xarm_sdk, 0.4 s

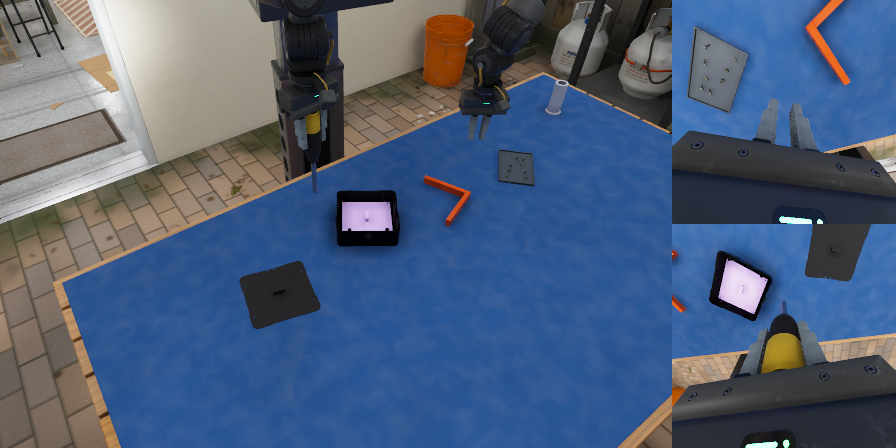R 513 -174 300, 0 0 -100, 34 -94 0, 36. L 418 300 134, 0 0 -100, -33 -94 0, 17. Base. Camera 1324 -397 873, -68 23 -70, 33 94 -2
right.set_servo_cartesian([513.0, -173.7, 299.8, 179.9, -0.2, 19.9])
right.set_gripper_position(278)
left.set_servo_cartesian([418.1, 299.9, 133.9, 179.8, 0.0, -19.1])
left.set_gripper_position(129)
base.move(0.0, 0.0, 0.0)

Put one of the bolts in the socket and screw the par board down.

right.set_servo_cartesian([510.3, -165.9, 303.9, 179.8, -0.3, 19.8])
right.set_gripper_position(1)
left.set_servo_cartesian([419.0, 311.7, 126.3, 179.7, 0.0, -21.9])
base.move(0.1, 0.0, 0.0)
